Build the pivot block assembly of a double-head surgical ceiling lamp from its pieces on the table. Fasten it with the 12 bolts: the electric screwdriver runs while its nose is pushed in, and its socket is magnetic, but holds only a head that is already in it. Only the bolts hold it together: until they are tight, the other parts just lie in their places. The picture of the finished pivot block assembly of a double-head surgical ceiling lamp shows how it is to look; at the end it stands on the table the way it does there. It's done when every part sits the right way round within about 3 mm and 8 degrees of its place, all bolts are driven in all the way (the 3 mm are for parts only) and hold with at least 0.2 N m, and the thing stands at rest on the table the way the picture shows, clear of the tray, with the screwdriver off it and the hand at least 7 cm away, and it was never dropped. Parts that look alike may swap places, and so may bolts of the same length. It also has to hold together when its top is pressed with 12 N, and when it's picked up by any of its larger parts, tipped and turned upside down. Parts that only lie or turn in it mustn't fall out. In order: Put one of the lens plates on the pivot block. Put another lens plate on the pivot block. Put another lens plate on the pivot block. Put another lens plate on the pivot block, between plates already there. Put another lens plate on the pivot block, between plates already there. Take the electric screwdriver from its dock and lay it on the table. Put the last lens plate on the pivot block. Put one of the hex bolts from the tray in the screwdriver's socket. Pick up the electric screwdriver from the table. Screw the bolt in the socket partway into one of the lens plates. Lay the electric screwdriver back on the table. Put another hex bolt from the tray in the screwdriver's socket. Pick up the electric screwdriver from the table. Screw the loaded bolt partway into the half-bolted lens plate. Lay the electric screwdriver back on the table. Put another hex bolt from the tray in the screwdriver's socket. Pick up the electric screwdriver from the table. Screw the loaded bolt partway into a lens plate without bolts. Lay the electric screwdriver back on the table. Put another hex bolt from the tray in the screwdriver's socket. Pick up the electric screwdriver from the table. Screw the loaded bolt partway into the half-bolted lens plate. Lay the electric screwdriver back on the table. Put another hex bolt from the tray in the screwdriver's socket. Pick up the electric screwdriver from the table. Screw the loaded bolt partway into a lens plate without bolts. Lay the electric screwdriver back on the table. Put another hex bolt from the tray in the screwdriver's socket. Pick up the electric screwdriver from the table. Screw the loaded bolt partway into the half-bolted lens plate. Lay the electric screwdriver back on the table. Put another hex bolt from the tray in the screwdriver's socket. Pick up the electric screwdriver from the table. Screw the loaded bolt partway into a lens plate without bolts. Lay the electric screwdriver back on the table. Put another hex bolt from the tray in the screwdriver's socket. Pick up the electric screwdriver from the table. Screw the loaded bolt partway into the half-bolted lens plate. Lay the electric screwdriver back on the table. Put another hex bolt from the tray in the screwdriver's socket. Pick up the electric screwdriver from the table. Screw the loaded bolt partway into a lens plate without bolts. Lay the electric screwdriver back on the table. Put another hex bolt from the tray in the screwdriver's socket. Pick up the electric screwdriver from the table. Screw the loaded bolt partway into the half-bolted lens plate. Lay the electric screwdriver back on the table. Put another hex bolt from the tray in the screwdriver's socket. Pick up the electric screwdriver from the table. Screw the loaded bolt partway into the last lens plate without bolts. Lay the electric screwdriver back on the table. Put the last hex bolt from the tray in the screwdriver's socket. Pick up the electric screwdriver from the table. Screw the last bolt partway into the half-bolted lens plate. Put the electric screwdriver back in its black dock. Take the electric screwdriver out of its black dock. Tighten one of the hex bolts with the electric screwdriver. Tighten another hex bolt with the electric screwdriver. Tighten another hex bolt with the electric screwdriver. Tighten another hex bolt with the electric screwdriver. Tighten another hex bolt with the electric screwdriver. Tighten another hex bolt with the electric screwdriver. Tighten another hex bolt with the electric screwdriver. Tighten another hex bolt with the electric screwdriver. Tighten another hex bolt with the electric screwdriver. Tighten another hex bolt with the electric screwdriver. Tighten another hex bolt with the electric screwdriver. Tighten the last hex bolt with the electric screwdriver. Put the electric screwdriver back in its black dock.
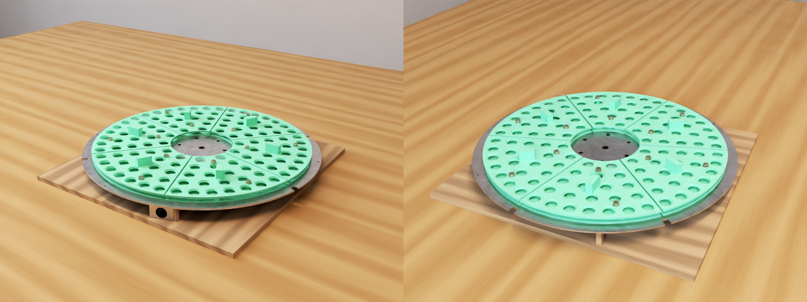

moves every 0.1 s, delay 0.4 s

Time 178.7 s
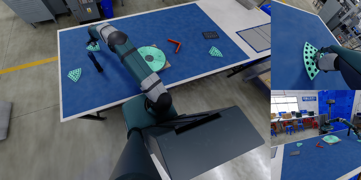C569 R409662422504600496437506577000t533578594i528610621m505540564e480577340

R517500489
R514499491
R510496493
R504490497
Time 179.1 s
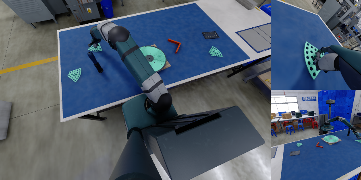C569 R414662418504600496438505578000t533578594i528610621m505540564e483570337

R499485500500500500500
R496479503501500501500
R493477506502500502500
R487480510503500502500
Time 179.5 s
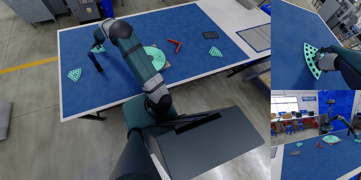C569 R420662414504600496438505578000t533578594i528610621m505540564e486563335

R484486513502499502500
R486494512
R491499508
R495500504
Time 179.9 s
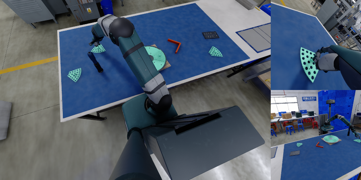C569 R419654415502600498438503579000t533578594i528610621m505540564e487561334

R498500501
hold
hold
hold
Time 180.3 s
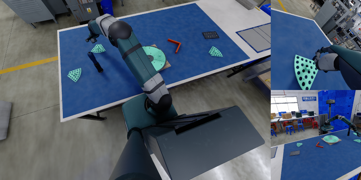C569 R413650420501600500438501578000t533578594i528610621m505540564e485565335

Rt500495507i499500501m500500501
Rt497476522i494499502m500501503
Rt491439532i491497502m501501505
Rt487423524i490495502m501503508
Rt487437510i493496501m501502507
Rt489460497i495498500m500502505
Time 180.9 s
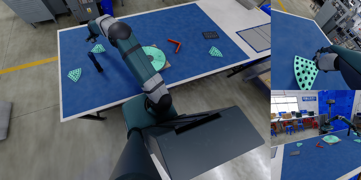C569 R413650420501600500438501578000t533578595i528610621m505540564e485565335

Rt493481495m500501503
hold
Rt499496499
Rt500498500i500504499
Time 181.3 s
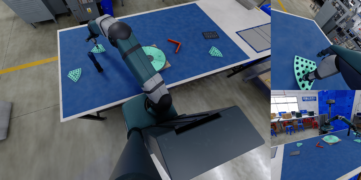C569 R413650420501600500438501578053t522507627i518607624m506542572e485565335

hold
hold
hold
hold
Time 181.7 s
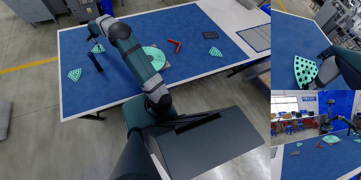C569 R413650420501600500438501578069t515488623i515602625m506543574e485565335

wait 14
Rt500503501i500497501
R500502501503496499500t500512502i500489502
R499504503506492497500t500511501
R499506503509487495500t500513500i500486497
R498507503511484493500t500509497i500489493
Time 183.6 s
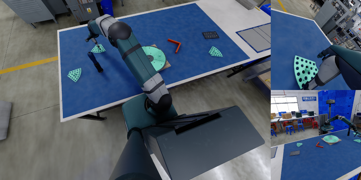C569 R413650420501600500438501578072t515488623i515606624m506543574e485565335

R498508503512483492500t500510491i500488486
R498509504513483492500t501512483i501489485
R499510505513483492500t500510485i501490489
R499510504513483492500t500511490i501490495
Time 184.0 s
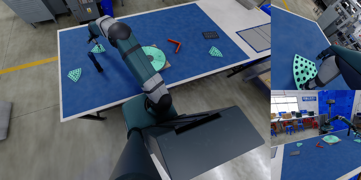C569 R412652421504600508429498571053t515500625i515593625m506543574e484566336

R499509504513484492500t500511496i501491499
R499509504513485492500t501510499i500495500
R500507503510488494500t502508499i501495500
R500505502507492496500t500498499i500497499m500500499
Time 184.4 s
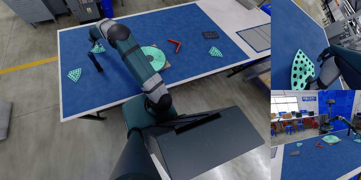C569 R412656424512595528414496550031t517514610i516577609m506543574e483567336

R500502501504496498500t500502498i501492497m500500497
R500501500t500509496i502486494
Rt501514495i503485493m500500497
R500500500500500500500t502513496i502490496m500500497
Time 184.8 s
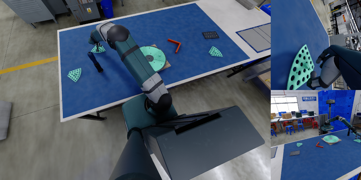C569 R412659426514587546405499531015t517525607i517569608m506543574e482569336

Rt500496503i498510505m500500502
Rm500500502
Rt499491504
Rm500500502
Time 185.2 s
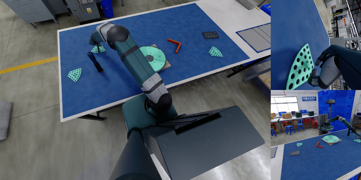C569 R412659427514585550404500527002t517533603i519555603m507543571e482569336

hold
R500501499
R500506499
R499511500
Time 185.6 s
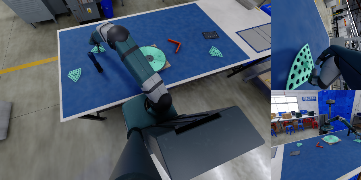C569 R412659427514585550404500527009t517530606i518564607m507543572e482569336

R499512500
R500510500
R501509500
R501508500
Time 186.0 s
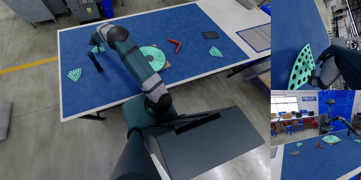C569 R412661426514585550404500527011t517529606i517565608m507543574e482570336

R500505500
hold
hold
hold
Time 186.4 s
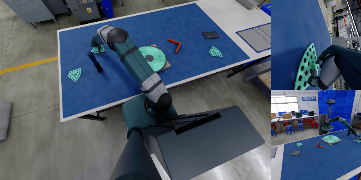C569 R412666427514585550404500527011t517529606i517565608m507543574e481572337

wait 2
Rt500502500i500498500
Rt500505500i500495500
hold
Ri500495500
Ri500495500
Rt500501500
Rt500498500i500499500
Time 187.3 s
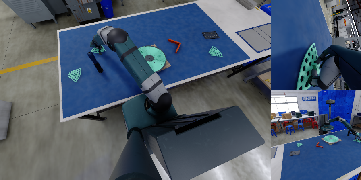C569 R412666427514585550404500527008t517530606i518564608m507543574e481573338

Rt501503498i501495497m500500499
Rt501510495i502490494m500500497
Rt502516492i503485491
Rm500500497
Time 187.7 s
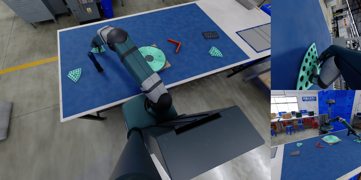C569 R412666427514585550404500527002t517534606i518558608m507543574e481573338

Ri503487493m500500497
Rt501512493i502488493m500500497
Rt501510494i502489494m500500497
Rt501509495i502491495m500500497
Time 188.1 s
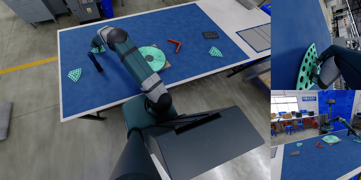C569 R412666427514585550404500527000t518536605i519555606m507543572e481573338

Rt500507496i501493496m500500497
Rt500506497i501494497m500500497
Rt500505497i501495497
Rt500504498i501496498m500501498
